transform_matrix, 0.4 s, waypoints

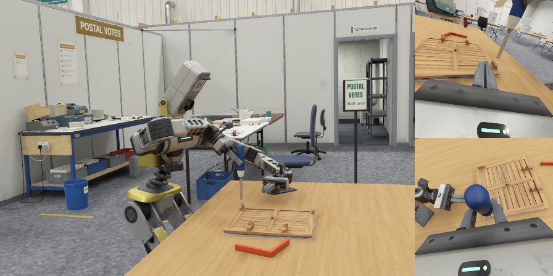R 433 -54 220, 69 18 -70, 27 -96 2, 33. L 489 53 81, -1 -100 -9, -100 1 0, 2. Base. Camera 1326 -1593 529, -56 82 -12, 83 56 -4
right matrix: 0.666 0.275 0.693 0.433 0.208 -0.961 0.182 -0.054 0.716 0.023 -0.698 0.220; gripper: 0.033
left matrix: -0.005 -1.000 -0.007 0.489 -0.088 0.008 -0.996 0.053 0.996 -0.004 -0.088 0.081; gripper: 0.002
base: 0.000 0.000 0.000

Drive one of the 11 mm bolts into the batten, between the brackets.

right matrix: 0.672 0.273 0.688 0.433 0.192 -0.962 0.194 -0.056 0.715 0.002 -0.699 0.217; gripper: 0.024
left matrix: -0.011 -1.000 -0.010 0.489 -0.097 0.011 -0.995 0.053 0.995 -0.010 -0.097 0.081; gripper: 0.005
